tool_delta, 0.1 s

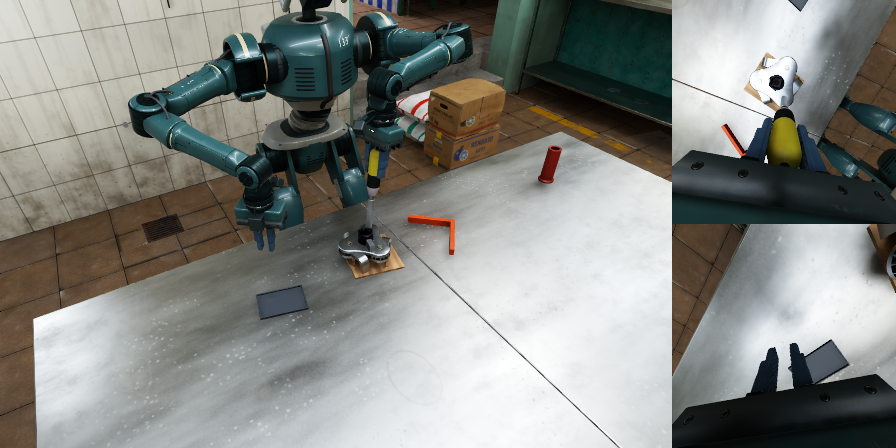R -191 712 833, 0 100 0, 98 0 -18, 17. L 79 571 940, -8 99 -6, -63 0 77, 33. Base. Camera 806, -2 62 79, 100 3 0

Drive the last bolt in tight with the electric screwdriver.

R500500500 L506500504501497500467
